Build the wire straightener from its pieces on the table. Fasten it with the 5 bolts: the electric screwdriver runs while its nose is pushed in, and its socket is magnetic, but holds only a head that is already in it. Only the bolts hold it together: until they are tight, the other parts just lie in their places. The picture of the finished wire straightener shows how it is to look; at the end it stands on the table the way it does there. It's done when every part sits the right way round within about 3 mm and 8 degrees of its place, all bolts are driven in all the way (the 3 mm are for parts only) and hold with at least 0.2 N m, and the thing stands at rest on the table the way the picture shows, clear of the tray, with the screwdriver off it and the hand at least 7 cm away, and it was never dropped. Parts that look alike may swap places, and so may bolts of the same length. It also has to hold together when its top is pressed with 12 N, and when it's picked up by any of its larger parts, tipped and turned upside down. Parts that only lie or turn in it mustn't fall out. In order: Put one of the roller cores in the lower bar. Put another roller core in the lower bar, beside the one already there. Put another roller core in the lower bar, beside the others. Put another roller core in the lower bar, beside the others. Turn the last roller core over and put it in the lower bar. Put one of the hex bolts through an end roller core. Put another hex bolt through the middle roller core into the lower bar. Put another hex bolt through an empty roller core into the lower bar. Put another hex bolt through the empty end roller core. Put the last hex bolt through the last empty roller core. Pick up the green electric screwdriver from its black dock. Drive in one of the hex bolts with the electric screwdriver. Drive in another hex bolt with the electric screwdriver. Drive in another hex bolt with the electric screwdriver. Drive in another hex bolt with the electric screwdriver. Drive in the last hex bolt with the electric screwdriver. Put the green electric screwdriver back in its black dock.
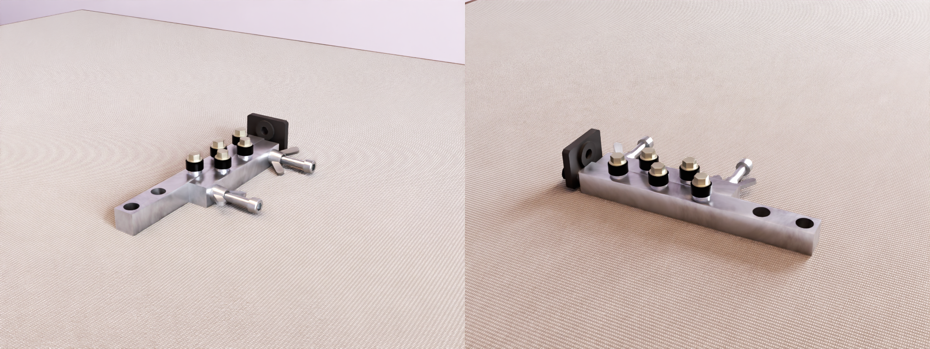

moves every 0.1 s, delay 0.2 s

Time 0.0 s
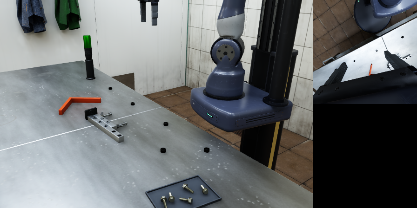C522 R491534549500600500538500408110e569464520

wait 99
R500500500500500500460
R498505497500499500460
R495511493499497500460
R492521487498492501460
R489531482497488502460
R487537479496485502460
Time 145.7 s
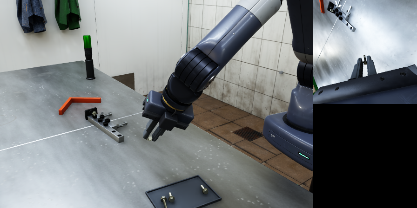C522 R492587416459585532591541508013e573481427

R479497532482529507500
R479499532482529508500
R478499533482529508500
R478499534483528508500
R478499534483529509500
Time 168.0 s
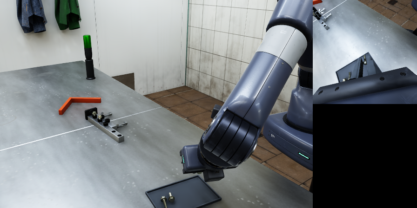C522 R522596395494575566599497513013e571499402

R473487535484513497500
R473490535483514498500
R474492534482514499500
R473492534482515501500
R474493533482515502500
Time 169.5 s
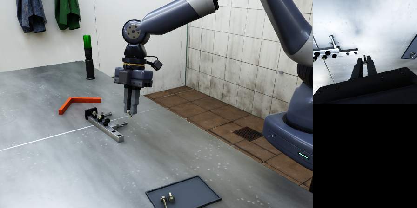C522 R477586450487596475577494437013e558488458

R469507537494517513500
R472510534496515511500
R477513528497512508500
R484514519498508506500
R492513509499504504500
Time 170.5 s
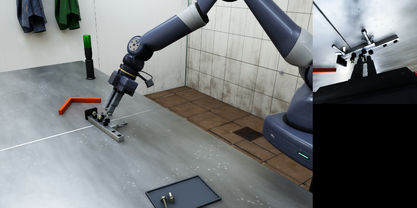C522 R458596473453584474551501414013e551496472

hold
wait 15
R502501501
R502503501
R501504500
R500504500
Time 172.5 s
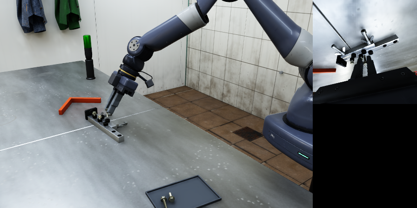C522 R458597473453584473551501414013e551497472

R500502500
R500501500
R500500499
R500500499
R500500499
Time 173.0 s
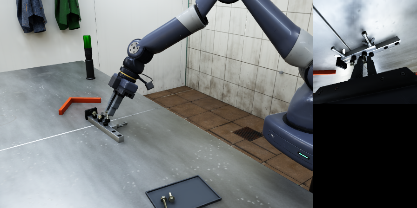C522 R458599473453584473551501414013e550498472

R500501499
R500501499
R500501500
R501502501
R502504501
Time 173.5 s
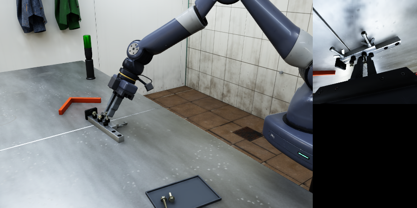C522 R457599473453584473551501414013e550498472

R502505501
R501504501
R501503500
R501502500
R501501500
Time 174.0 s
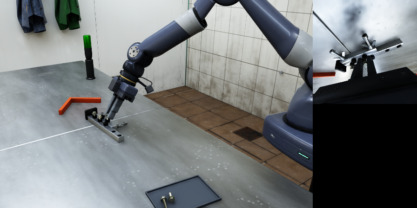C522 R457602473453584473551501414013e549499473

R501501500
hold
hold
hold
hold
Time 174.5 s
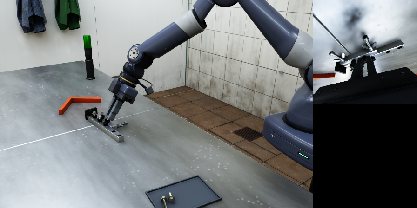C522 R457603473453584473551501414013e549500473

hold
hold
R500499500
R500500500
R501501499
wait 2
R502501500
R502501501
R501500501
hold
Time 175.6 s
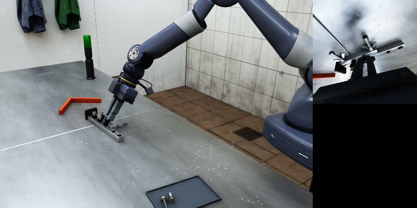C522 R457603473453584474551501414013e549500473

R500501501
R500501500
R500500499
R501500499
hold
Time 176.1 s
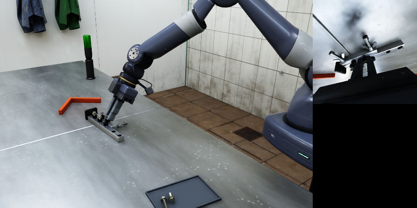C522 R457603473453584473551501414013e548500473

hold
R501500500
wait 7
R501500500500500499514
R501500500500500499506
R501499500
hold
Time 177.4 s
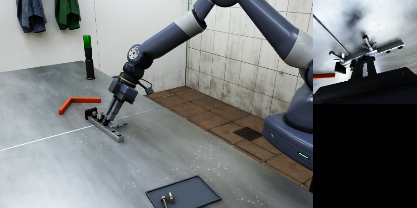C522 R457603473453584473551501414014e548500473

hold
hold
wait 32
R501498500
R501491500
R502482497501499499500
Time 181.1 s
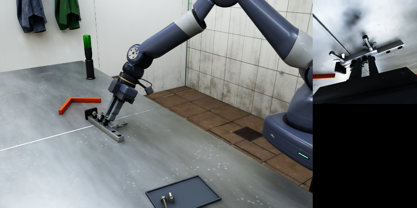C522 R457603473454585473551501414019e548500473

R508475486502495498500
R516473473502491496500
R522477464503487494500
R524484459505485493500
R525490456506483493500
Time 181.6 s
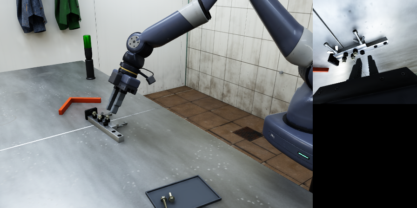C522 R462592465460587472559501419019e553494469

R526494455507481493500
R526495456508481492500
R525496456509481492500
R525498457510481493500
R525499457510481494500
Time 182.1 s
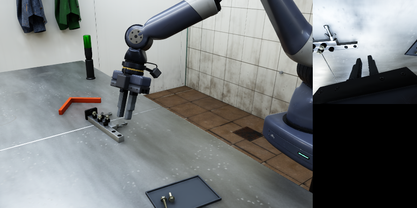C522 R475588442482595474582500443019e558488457

R525501458511482494500
R525503459512483495500
R525505458512483496500
R525506459512484497500
R524508458512485498500
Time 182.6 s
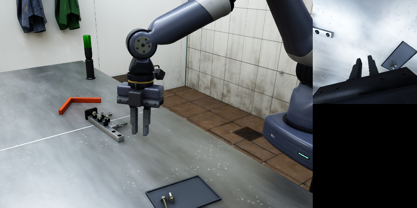C522 R489589418498600492597500474019e560487442

R523510459511486499500
R523514460510488499500
R522517463509489500500
R517519470507491500500
R512519479505494500500
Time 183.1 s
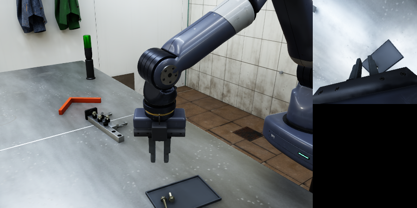C522 R501595396500599514600500500019e563490425

R507518489503497501500
R504513496502498501500
R502506499
hold
hold
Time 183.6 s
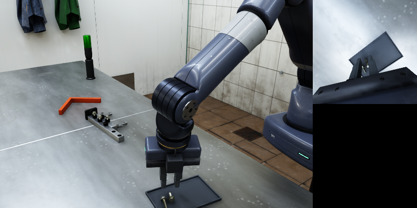C522 R506604388498598522600500509019e562496415

hold
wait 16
R500500501500499500500
R500504499500496500500
R501508498499494500500
R501509499499495499500
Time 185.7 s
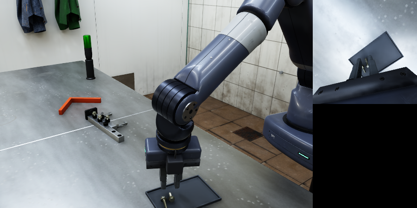C522 R506604387498598521599500510019e562496414

R501507500
R500504501
R501503501
R500503501
hold
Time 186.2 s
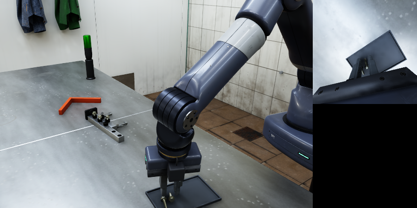C522 R506609387498598520599499516019e561498413

R500500501
R501499501500500501480
hold
R501499501
hold
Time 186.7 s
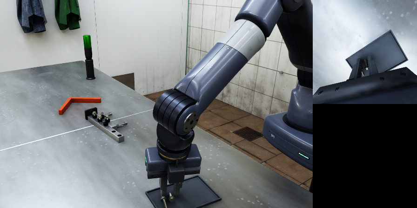C522 R506609387497598521599500516014e561498413

hold
hold
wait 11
R503498501
R508495502
R510494503
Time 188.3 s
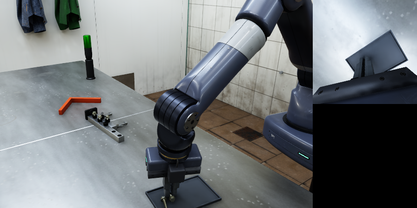C522 R506609387497598521599500516005e561498413

R510497503
R508501502
R506502501
R503502501
R502501501
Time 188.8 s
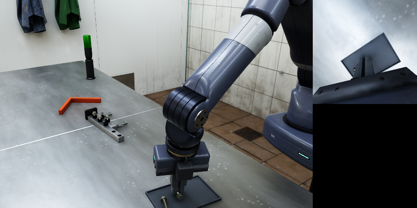C522 R510609388497598521599500516005e563495414

R501501501
R501500500500500500516
hold
hold
hold
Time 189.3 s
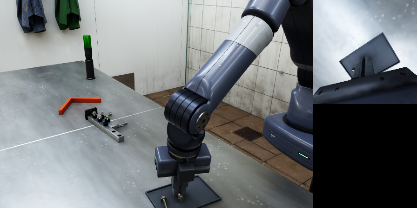C522 R511609388497598521599500516010e564496413

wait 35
R500499501
R500494501
R501488501
R501486499508499499500
R501489497519497499500
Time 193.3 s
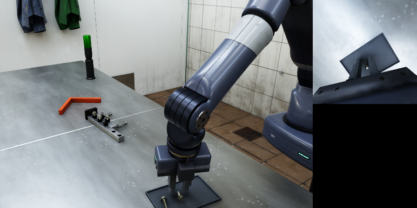C522 R511608388497598521599500516021e564495414

R501493496526497501500
R501495496528499503500
R501496495526500505500
R501496495522501507500
R501497497515501506500
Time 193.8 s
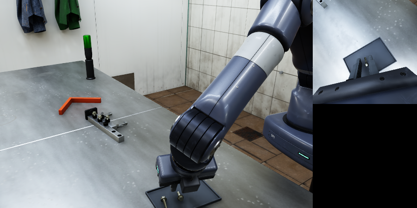C522 R511603385494583556598495517021e564504403

R501498498510501504500
R501498500505500502500
R501499501502500501500
hold
hold
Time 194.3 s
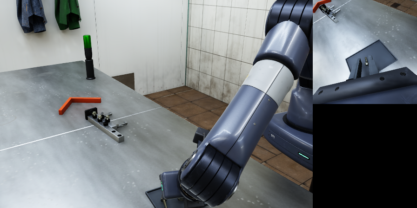C522 R511602384489568572599499516021e565515394

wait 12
R500500501
R500504501500499501500
R501508502
R501509502500499500500
R500508501
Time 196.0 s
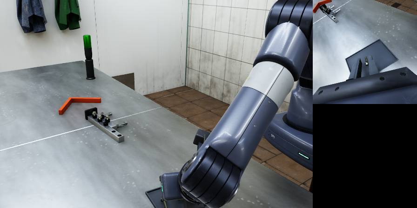C522 R511604384488568572599500516021e565515393

R500506501
R501504501
R501502501
R501501501
R500500501
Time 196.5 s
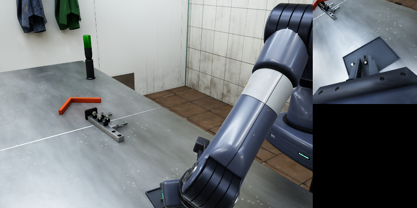C522 R511607384488568572599500517021e564518393

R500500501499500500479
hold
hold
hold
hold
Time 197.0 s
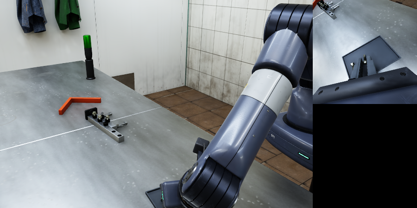C522 R511608384488568572599500517014e564518393

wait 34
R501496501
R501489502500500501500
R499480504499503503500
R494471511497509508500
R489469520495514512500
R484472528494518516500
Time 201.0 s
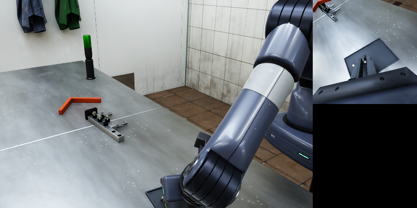C522 R511604384488569572599502515014e565514394

R482479531494521519500
R481484534494524520500
R480487534494525521500
R481490532494525521500
R482491531493525521500
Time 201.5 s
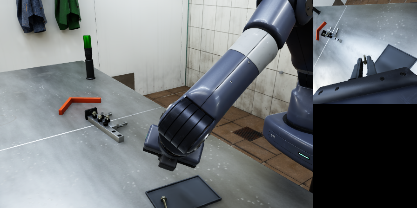C522 R503591398491573568593531479013e562503406

R482493530493525521500
R482494530494527522500
R482495529494527521500
R482496529494527521500
R482497529495527521500
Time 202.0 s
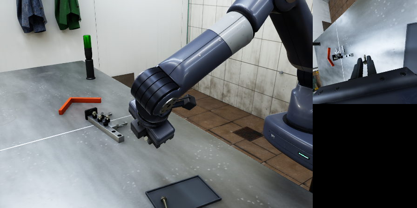C522 R492587415493577563553556437013e558499417

R481497528495528521500
R481498528495527521500
R481499529495528521500
R481500530495528521500
R480501531495528521500
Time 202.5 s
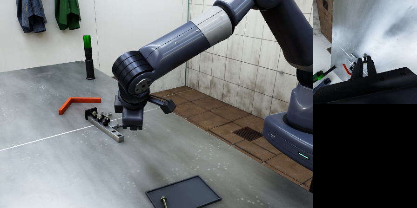C522 R482586430493581559491558419013e554498426

R479501531495527520500
R479501531495526519500
R478502533495527519500
R478504534496526519500
R477507534496524518500
